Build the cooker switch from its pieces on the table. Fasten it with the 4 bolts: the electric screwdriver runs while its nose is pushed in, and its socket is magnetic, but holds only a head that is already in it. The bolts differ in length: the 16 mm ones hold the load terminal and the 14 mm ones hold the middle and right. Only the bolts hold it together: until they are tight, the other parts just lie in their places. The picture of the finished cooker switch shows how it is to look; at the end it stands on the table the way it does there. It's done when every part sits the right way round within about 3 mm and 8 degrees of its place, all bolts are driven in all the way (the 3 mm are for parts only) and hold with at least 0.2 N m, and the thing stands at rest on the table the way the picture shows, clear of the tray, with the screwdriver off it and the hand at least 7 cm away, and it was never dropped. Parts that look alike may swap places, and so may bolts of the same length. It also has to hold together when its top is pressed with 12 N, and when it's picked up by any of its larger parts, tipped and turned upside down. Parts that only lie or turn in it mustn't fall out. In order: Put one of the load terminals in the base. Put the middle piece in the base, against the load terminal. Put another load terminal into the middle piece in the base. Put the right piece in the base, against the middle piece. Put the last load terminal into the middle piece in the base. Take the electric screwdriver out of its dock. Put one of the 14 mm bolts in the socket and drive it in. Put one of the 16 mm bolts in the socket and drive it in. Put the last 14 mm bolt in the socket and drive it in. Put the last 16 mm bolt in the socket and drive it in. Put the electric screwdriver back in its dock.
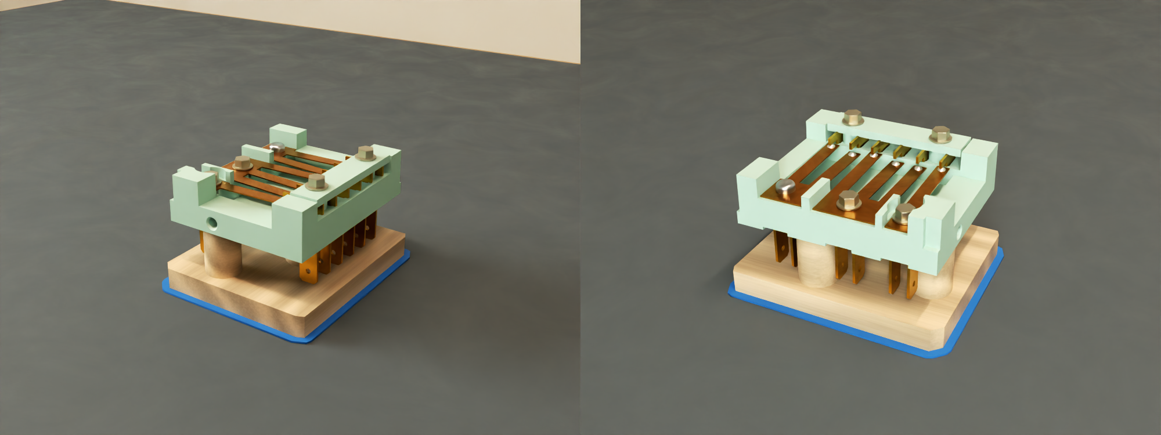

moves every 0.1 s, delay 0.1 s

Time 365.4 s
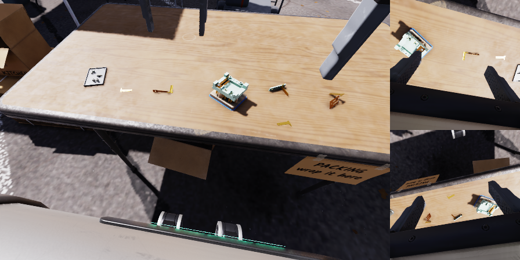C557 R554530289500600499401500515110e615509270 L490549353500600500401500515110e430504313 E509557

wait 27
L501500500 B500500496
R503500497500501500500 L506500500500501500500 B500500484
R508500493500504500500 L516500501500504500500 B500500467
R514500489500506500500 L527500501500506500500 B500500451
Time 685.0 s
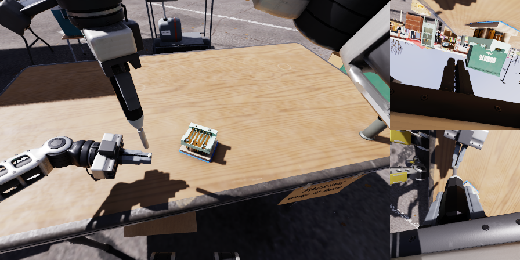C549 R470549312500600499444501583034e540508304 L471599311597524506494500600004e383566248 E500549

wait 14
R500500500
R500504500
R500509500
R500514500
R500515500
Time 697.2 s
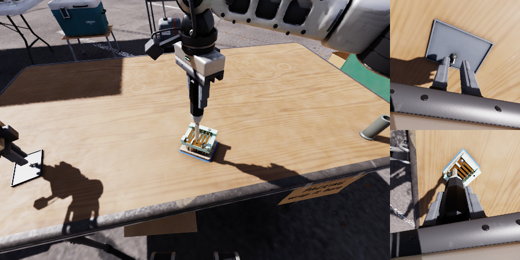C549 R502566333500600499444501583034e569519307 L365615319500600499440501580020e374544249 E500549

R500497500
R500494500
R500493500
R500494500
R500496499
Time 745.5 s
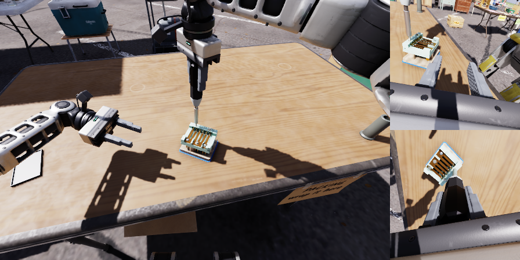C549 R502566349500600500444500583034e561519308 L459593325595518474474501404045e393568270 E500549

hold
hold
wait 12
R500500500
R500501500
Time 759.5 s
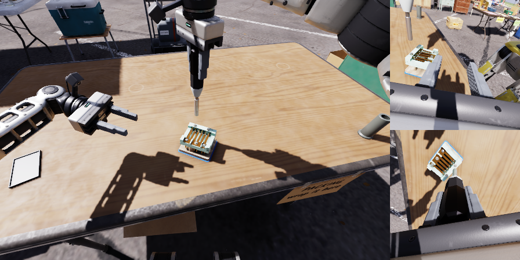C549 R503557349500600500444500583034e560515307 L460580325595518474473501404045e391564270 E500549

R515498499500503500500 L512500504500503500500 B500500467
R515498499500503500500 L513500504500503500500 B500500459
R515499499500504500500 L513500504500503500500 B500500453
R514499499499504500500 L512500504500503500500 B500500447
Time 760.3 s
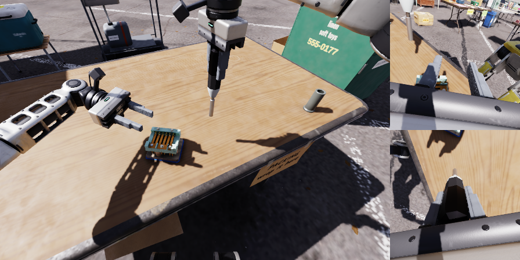C549 R515557349500600499452500588034e571515305 L469580329592517465464501407045e399566279 E500549

R509499498 L508500502500502500500 B500500423
R508498498500502500500 L507499502 B500500420
R507498499 L506499501500501500500 B500500418
R506498499500501500500 L505500501500501500500 B500500417
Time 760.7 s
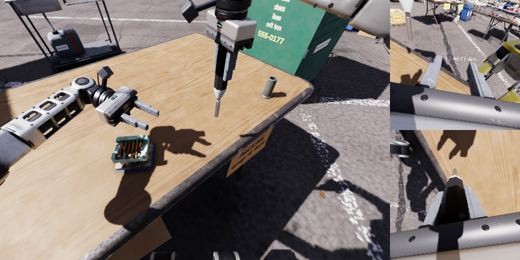C549 R519557348500600499455500589034e575515305 L473580330591517462461501408045e402566281 E500549

R504499499500501500500 L504500500 B500500416
R502499499 L502500500 B500500416
R501499499 B500500416
B500500417
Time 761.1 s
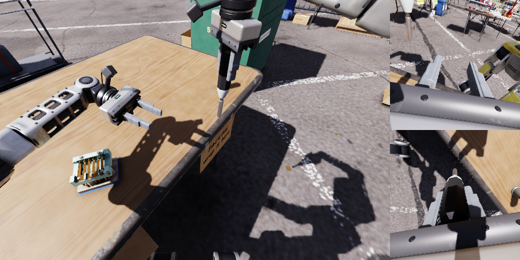C549 R521557348499600499457500590034e577516304 L474580330591517461460501408045e404566282 E500549

R499498500 L499500499 B500500420
R496498500 L497500499 B500500423
R494498500500499500500 L495500499 B500500426
R494499501500498500500 L495500499500499500500 B500500430
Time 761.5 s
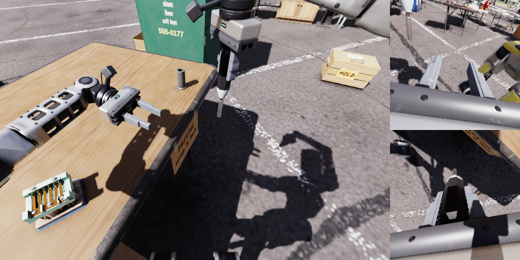C549 R520557348499600499457500590034e576516304 L474580330591517461460501408045e403566282 E500549

R493499501 L494500498500498500500e491496495 B500500435
R491499501500498500500 L492500498500497500500 B500500440
R490498501 L491499498 B500500445
R489498501501498500500 L491499497500498500500 B500500451
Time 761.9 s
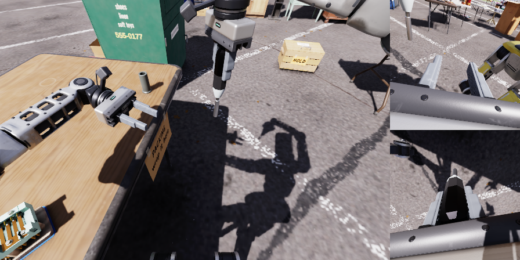C549 R517557348499600499454500589034e573515305 L471580329591517463463501407045e400565280 E500549

R488499501501497500500 L490500497500497500500 B500500458
R487499501500496499500 L489500496501497500500 B500500465
R486499501500497499500 L488500496501497500500 B500500473
R485499501500497500500 L488500496500496500500 B500500480
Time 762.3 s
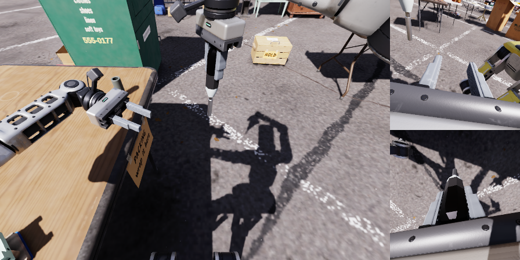C549 R512557349500600500451500587034e569515306 L467580328593517467466501406045e397565277 E500549

R485498501500497500500 L487500496500496500500 B500500487
R485498500500497500500 L487500495500497500500
R485499500500496500500 L488500495500497500500 B506500499
R488499500 L490500496500497500500 B517500501
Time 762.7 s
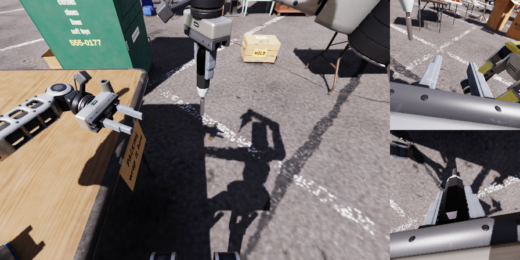C549 R506557349500600499447501585034e563515307 L462580326594518472471501404045e392564272 E500549

R493500502500499500500 L494501499 B530500500
B541500499
B550500499
B557500499
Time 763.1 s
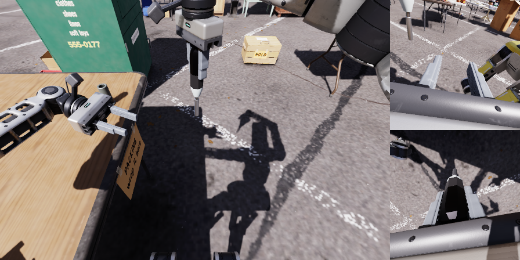C549 R502557349500600500444500583034e559515307 L459580325595518474474501403045e390563270 E500549

B562500499
R500499500 B565500499
R499499500 B565500500
B563500500
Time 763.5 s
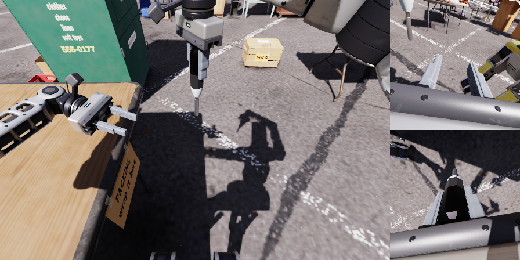C549 R502557349500600500444500583034e559515307 L459580325595518474474501404045e390563269 E500549

L499499499 B558500499
R501498499 L500499499 B551500499
B543500500
B532500500
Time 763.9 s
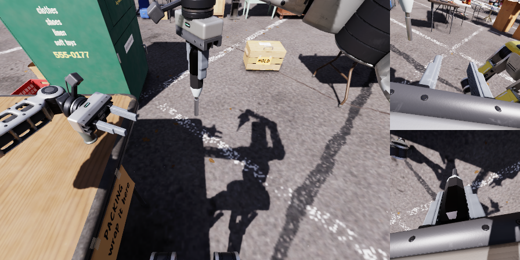C549 R502557349500600499444501583034e559515307 L459580325595518474474501404045e390563269 E500549

R499498499 B521500500
B509500500
L499499498 B501500504
R496498499500499500500 L496499497500499500500 B499500511
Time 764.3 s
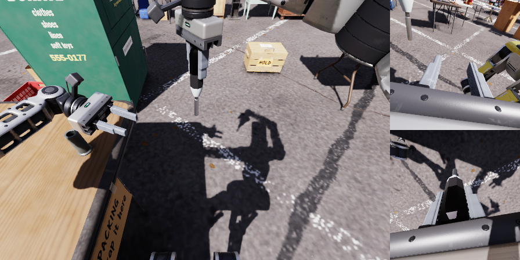C549 R502557349500600499444501583034e559515307 L459580325595517474473501404045e390563269 E500549

R489498499500497500500 L491500496500497500500 B500500521
R483499500500496500500 L487501496500496500500 B500500531
R481499499501496500500 L484500494500496500500 B500500540
R481498498501496500500 L485499492500496500500 B501500548
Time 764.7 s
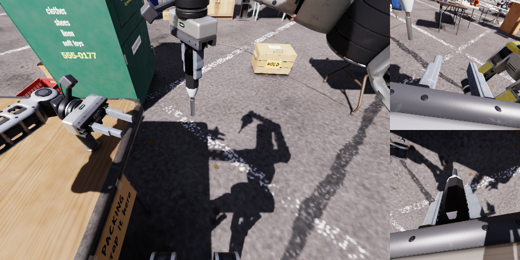C549 R498557349500600499442501581034e555515307 L456580324596518477477501403045e387562266 E500549

R483498499500496500500 L486500493500496500500 B501500555
R484499499500496500500 L487501494500496500500 B500500562
R485499498500497500500 L488500494500497500500 B500500568
R486498498500497500500 L490499494500497499500 B500500573
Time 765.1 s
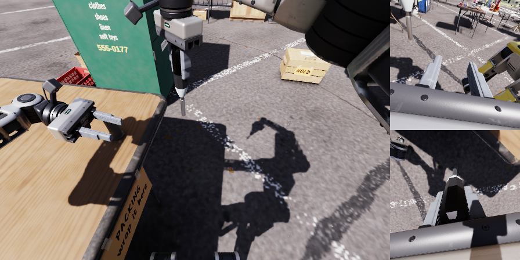C549 R491557349500600499437501578034e548514306 L450580321597518483483501401045e383560260 E500549

R489499499500497500500 L492500495 B500500576
R491499499 L493500495500498500500 B500500579
R493498498501499501500 L495499496 B500500581
R495498499501499501500 L496499497500499500500 B500500582
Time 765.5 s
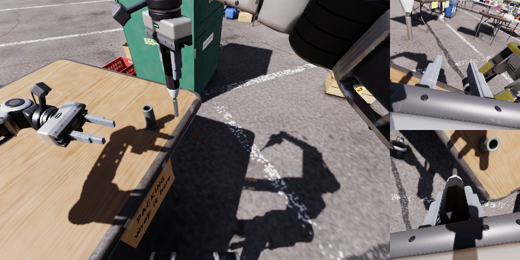C549 R486557349500600499434501575034e542514306 L446580319598517487486501401045e381558256 E500549

R497499499500499500500 L498500498 B500500582
B500500580
R501499500 L501500501 B500500577
R504499501 L503500502 B500500574
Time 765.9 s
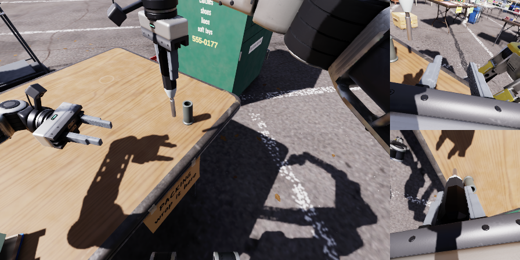C549 R484557348500600499433501574034e541514305 L445580318598517488487501401045e380557255 E500549

R507499501500501500500 L505500502500501500500 B500500569
R508499500500502500500 L506500503500502500500 B500500563
R510498500500503500500 L508500504500503500500 B500500556
R513498501500503501500 L510500505500503500500 B500500549
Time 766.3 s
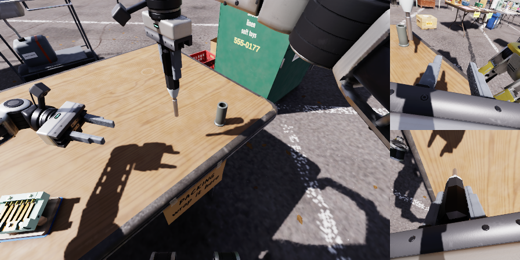C549 R486557349500600499434501575034e543514306 L446580319598517486486501401045e381558256 E500549

R514499501500503501500 L511500506500503500500 B500500542
R516499501500503500500 L512499506500503500500 B500500533
R517499501500504500500 L513500506500504500500 B500500524
R518498501500504500500 L515500506500504501500 B500500514
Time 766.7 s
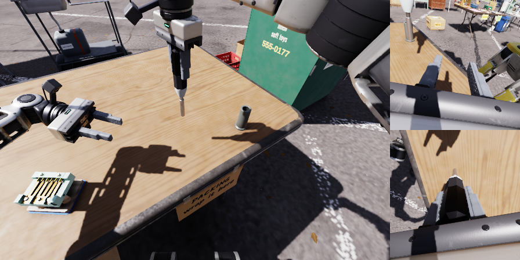C549 R492557349500600500438500578034e550515307 L451580322597517482482501402045e384561261 E500549

R519499501500504500500 L516500507500504501500
R518498500500504500500 L514500506500504500500
R514499500500503500500 L511500504500503500500
R507499500 L506500502
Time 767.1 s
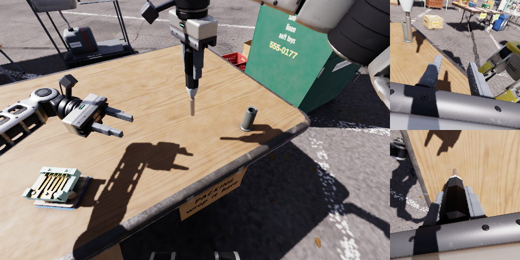C549 R500557349500600500443500582034e557515307 L457580324595518476475501403045e389563267 E500549

R502499500 L502499501
hold
R501498500500501500500
L500500500
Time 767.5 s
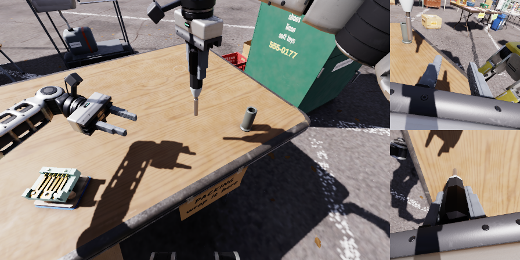C549 R502557349500600500443500582034e559515307 L459580325595518475474501403045e390564269 E500549

hold
L500500500500501500500
L500500500500500500500
hold
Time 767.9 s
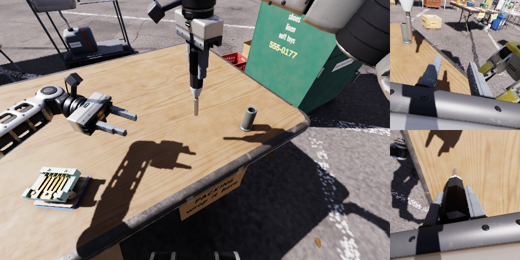C549 R502557349500600500444500583034e559515307 L459580325595518475474501403045e390564269 E500549

hold
hold
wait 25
R502499500
R507498501
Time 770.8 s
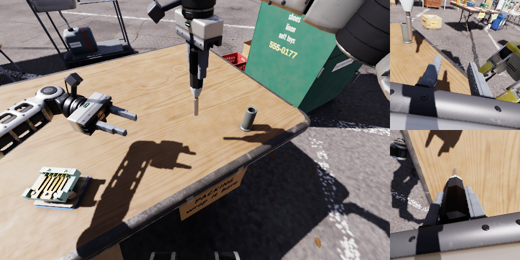C549 R502557349500600500444500583034e559515307 L459580325595518475475501403045e390564269 E500549

R514497503
R524495505
R534494508
R543493511
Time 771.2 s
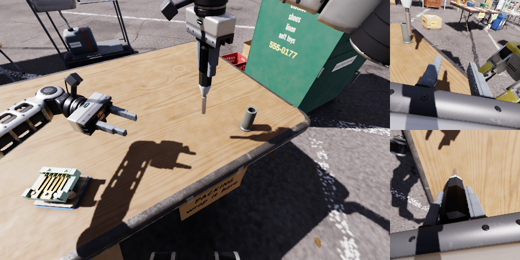C549 R510556351500600500444500583034e564515307 L459580325595518475475501403045e390564269 E500549

R548493513
R550493514
R550494514
R549496514
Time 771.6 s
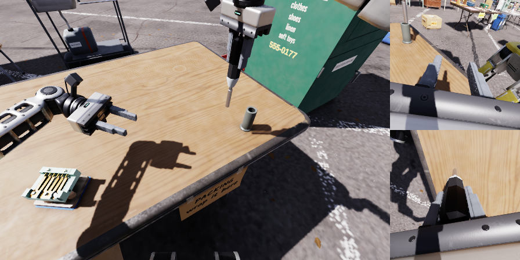C549 R530553357499600500444500583034e576514304 L459580325595518475475501403045e390564269 E500549

R545499513499500499500
R538503510
R528508506
R517513503
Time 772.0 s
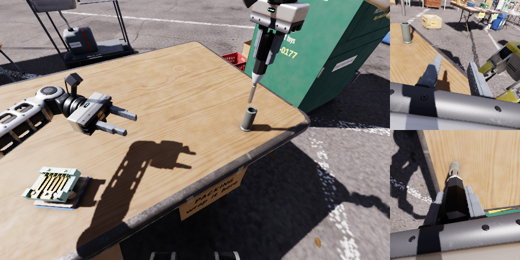C549 R549554362500600499444501583034e584515302 L459580325595518475475501403045e390564269 E500549

R508514502
R502511501
R500507500
hold
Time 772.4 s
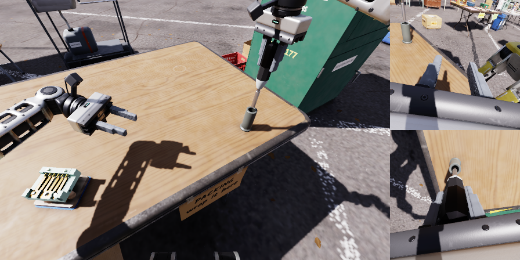C549 R552560363500600499444501583034e586518301 L459580325595518475475501403045e390564269 E500549

hold
hold
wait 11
R500501500
R500503500501500500500
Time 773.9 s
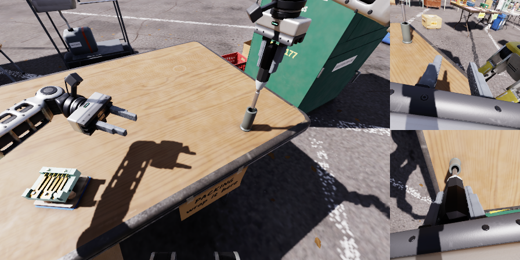C549 R552560363500600499444501583034e587518301 L459580325595518475475501403045e390564269 E500549

R500507500
R500511500
R500515500
R501519500
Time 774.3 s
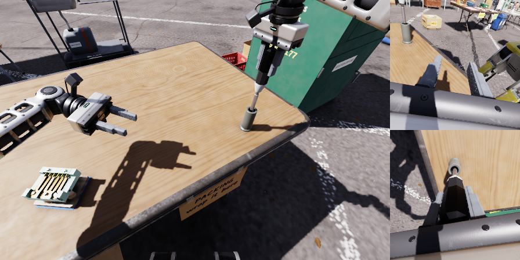C549 R552564363500600500444500583034e587520301 L459580325595518475475501403045e390564269 E500549

R501522500
R500526500
R500526501
R500525500
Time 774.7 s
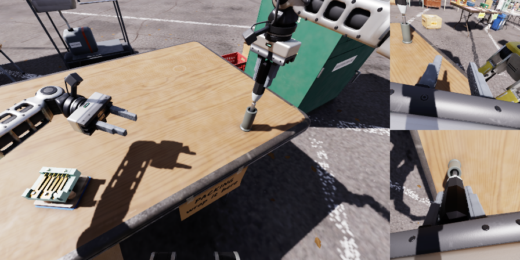C549 R552574363500600500444500583034e588525301 L459580325595518475475501403045e390564269 E500549

R500520500
R500516500
R500511500
R500506500
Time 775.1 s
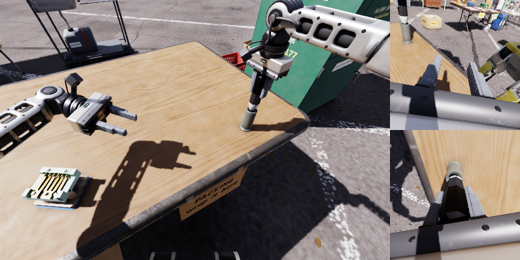C549 R552583363500600500444500583034e589529301 L459580325595518475475501403045e390564269 E500549

R500502501
R500501501
hold
hold
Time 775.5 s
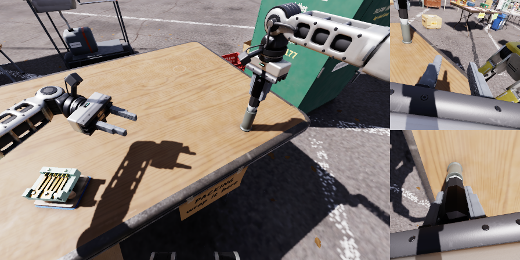C549 R552585363500600499444501583034e588530301 L459580325595518475475501403045e390564269 E500549

hold
R500501501501500500523
hold
hold
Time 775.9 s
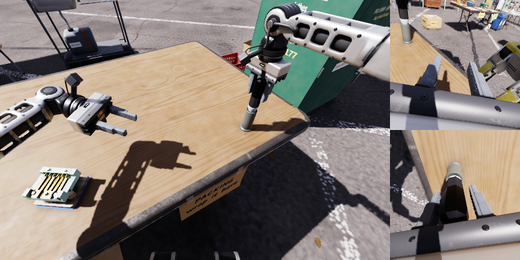C549 R552585363500600499444501583057e588530301 L459580325595518475475501403045e390564269 E500549

hold
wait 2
R500499499
R500493499
R500485499
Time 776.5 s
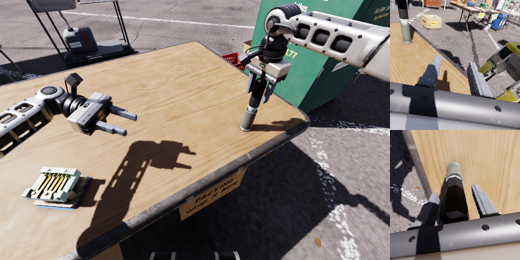C549 R552585363500600500444500583057e589530301 L459580325595518475474501403045e390564269 E500549

R500474499
R500463500
R500459500
R500460501
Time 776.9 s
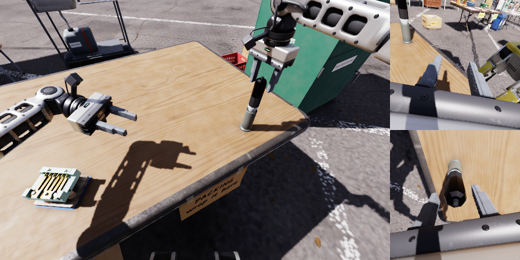C549 R552572363500600500444500583057e589525301 L459580325595518475474501403045e390564269 E500549

R501469501
R500480500
R499490499
hold
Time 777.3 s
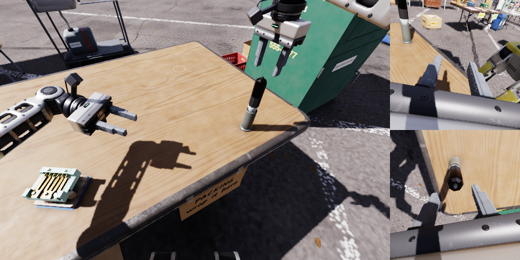C549 R552561363500600500444500583057e587519301 L459580325595518475475501403045e390564269 E500549

hold
hold
hold
hold
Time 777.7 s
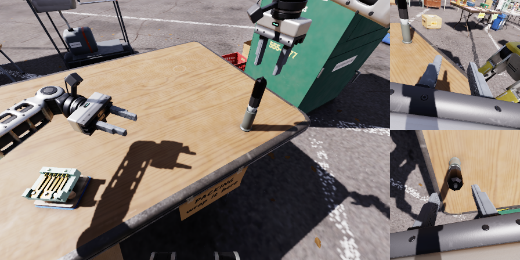C549 R552560363500600500444500583057e587519301 L459580325595518475475501403045e390564269 E500549

hold
hold
hold
hold
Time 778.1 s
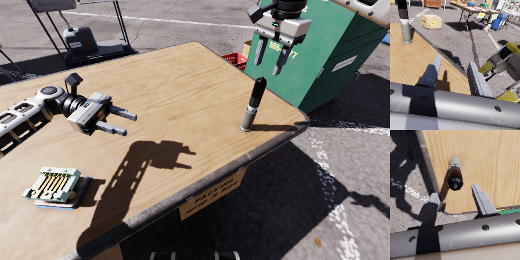C549 R552560363500600500444500583057e587519301 L459580325595518475475501403045e390564269 E500549

done
